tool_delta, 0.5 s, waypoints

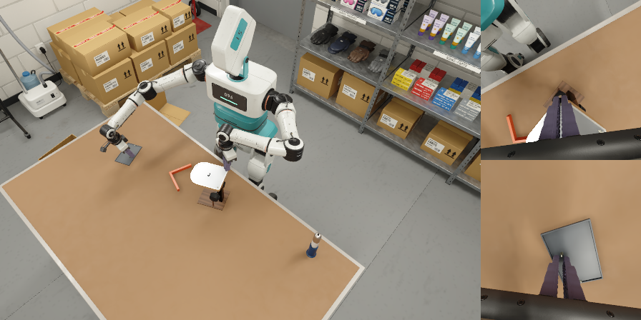R -631 1594 1280, 20 96 19, -68 0 73, 9. L -65 1395 1038, 0 100 0, 46 1 -89, 5. Base. Camera 1615, 0 79 61, 100 0 0

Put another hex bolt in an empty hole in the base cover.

R501500505500500500501 L500501501500500500495
